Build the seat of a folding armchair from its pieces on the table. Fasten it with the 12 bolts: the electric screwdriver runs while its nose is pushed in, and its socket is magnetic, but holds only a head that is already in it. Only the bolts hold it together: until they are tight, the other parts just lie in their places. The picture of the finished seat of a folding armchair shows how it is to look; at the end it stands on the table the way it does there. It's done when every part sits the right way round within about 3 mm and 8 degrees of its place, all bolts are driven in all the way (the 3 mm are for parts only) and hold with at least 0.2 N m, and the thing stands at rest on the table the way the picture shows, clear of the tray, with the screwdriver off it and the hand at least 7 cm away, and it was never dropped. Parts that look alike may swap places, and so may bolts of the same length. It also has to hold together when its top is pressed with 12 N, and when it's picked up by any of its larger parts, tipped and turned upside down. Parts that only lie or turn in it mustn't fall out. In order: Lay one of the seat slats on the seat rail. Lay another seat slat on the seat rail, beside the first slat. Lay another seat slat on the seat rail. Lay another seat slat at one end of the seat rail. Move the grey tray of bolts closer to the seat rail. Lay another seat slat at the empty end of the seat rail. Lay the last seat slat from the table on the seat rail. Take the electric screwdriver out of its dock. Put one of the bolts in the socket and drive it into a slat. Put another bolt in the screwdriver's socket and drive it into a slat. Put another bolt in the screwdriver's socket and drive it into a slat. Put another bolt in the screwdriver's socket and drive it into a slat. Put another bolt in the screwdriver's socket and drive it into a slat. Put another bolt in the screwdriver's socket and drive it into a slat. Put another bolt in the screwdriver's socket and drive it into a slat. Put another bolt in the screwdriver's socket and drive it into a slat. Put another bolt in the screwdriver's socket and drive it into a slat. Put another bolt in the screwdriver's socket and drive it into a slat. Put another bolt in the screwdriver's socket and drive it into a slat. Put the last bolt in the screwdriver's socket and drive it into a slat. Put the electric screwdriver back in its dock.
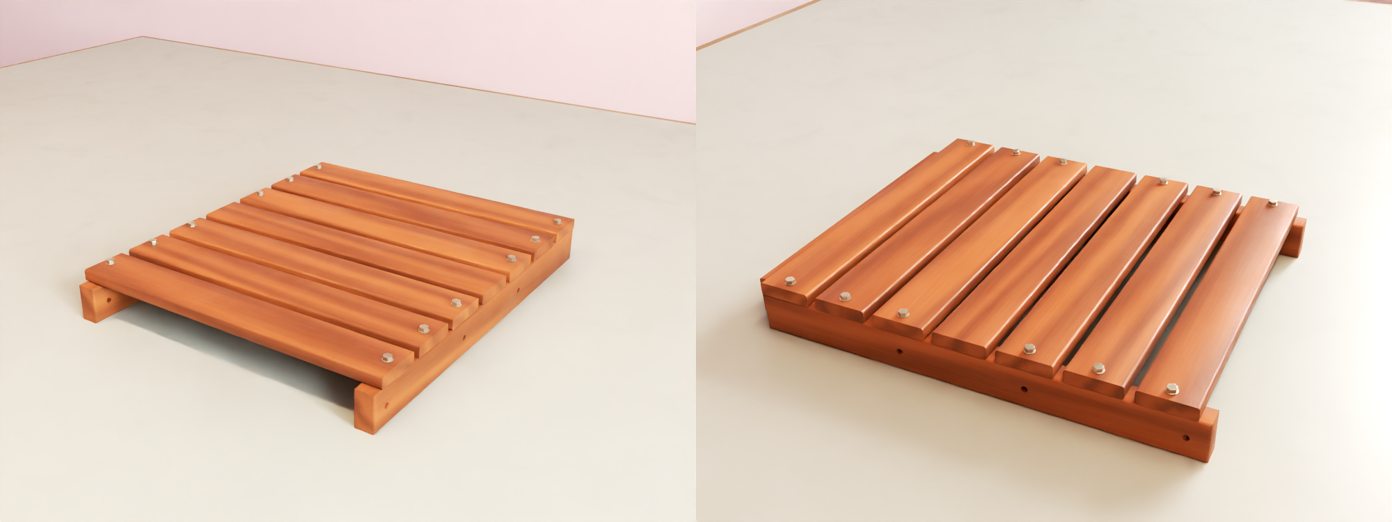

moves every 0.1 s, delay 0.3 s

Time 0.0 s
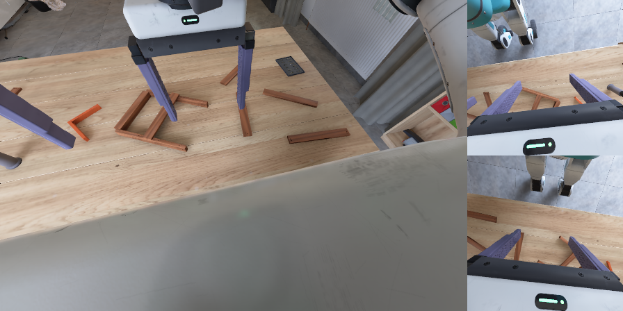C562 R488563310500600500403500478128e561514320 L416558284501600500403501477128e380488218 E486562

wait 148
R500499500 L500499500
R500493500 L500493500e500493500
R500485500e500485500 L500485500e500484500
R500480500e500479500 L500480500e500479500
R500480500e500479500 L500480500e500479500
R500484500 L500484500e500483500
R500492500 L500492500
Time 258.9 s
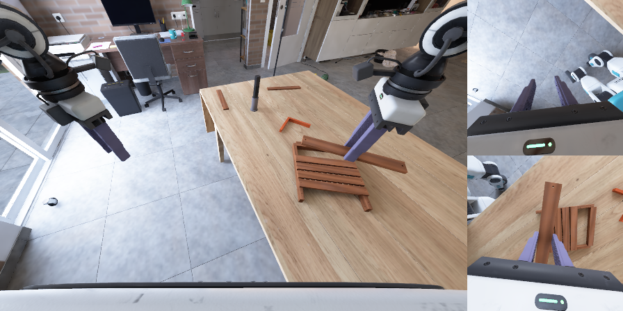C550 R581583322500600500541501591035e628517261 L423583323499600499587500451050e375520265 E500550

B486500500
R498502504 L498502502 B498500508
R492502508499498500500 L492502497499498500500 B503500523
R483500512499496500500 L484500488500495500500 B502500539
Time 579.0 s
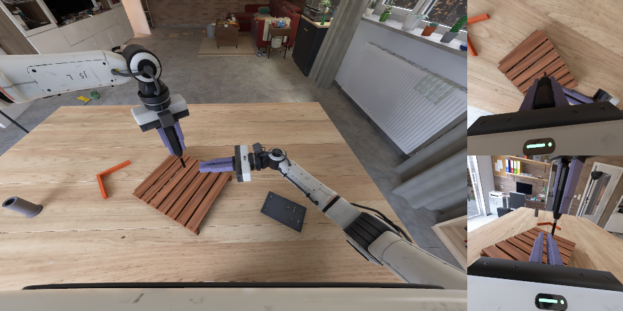C550 R474614334401515496496496600009e581597273 L455601343500600498583501556029e399527294 E500550

R552516478521478472500 L492507534
R556514484519481471500 L495511522
R558511490518483470500 L498512510
R559507496517486470500 L499509502
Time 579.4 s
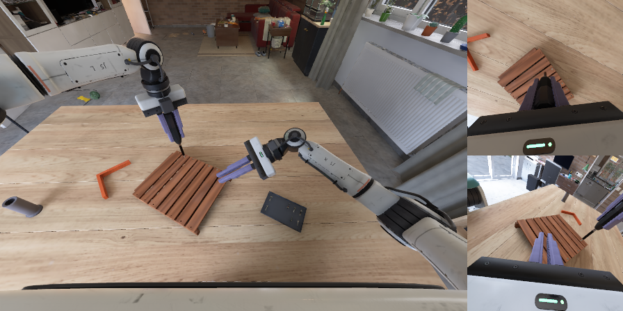C550 R492615321416550477460473588009e596585277 L450602360501600498583501556029e408529299 E500550

R558503500516489471500 L500503500
R558500502515491471500
R557498503514493472500
R551505501511496478500
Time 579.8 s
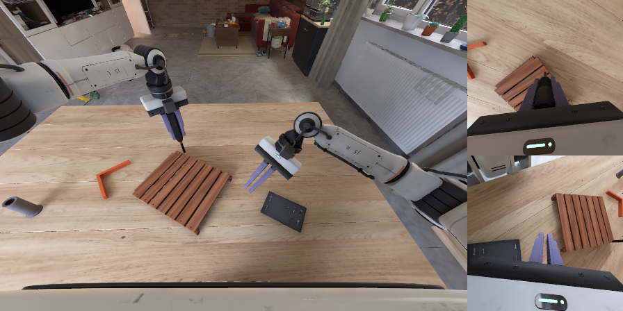C550 R517620316453586479429477567009e606571281 L449607366501600499583500556029e413533301 E500550

R544520498508497485500
R535531496504498491500
R526536495
R519532495
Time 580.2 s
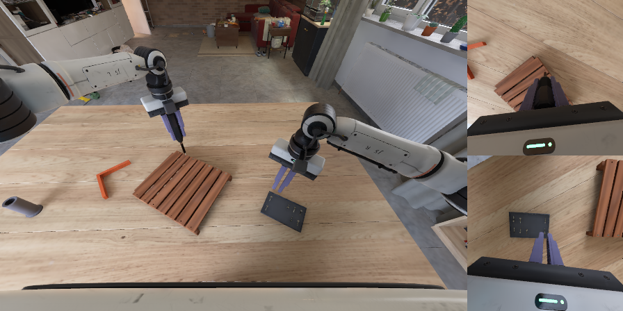C550 R541621315491600496417495556009e612563280 L449608366501600499583500556029e413533301 E500550

R513522497
R507512498
hold
hold
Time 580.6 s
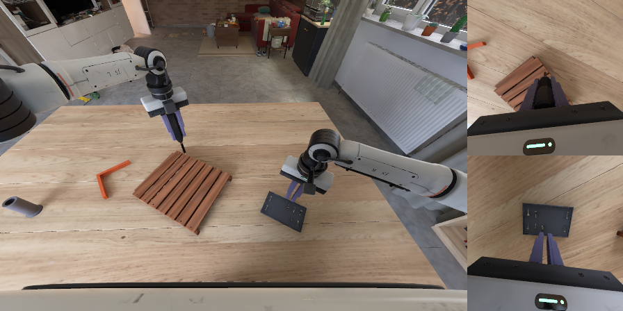C550 R552634313499600499416500555009e618565273 L449608366501600499583500556029e412533301 E500550

hold
hold
R500500500
hold
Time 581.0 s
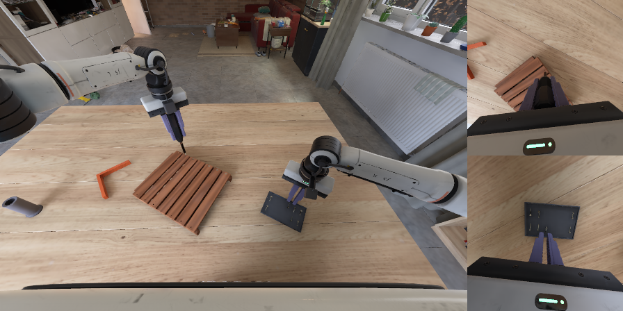C550 R555639313499600499416500555009e619566271 L449608366501600499583500556029e412533301 E500550

hold
hold
hold
hold
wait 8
